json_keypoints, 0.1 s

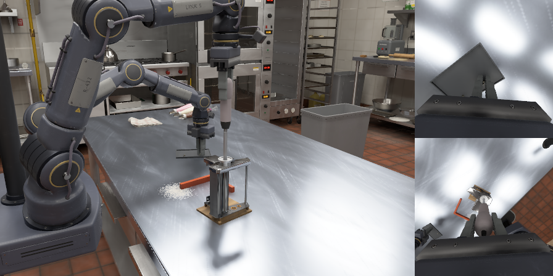R 493 -232 359, 0 0 -100, -72 -69 0, 35. L 656 266 15, 0 0 -100, 47 -88 0, 6. Base. Camera 34 -1049 529, 42 86 -30, 90 -45 0
{"right": {"points": [492.5, -231.8, 478.9, 512.3, -213.2, 358.9, 472.8, -251.1, 359.0]}, "left": {"points": [655.8, 266.7, 135.2, 662.0, 254.9, 15.2, 649.6, 278.0, 15.1]}, "base": [0.0, 0.0, 0.000]}

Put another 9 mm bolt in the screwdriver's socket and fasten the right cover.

{"right": {"points": [493.0, -231.8, 475.2, 509.2, -216.4, 355.2, 476.9, -247.5, 355.3]}, "left": {"points": [644.0, 283.2, 144.9, 649.0, 274.1, 25.0, 639.5, 291.9, 24.9]}}
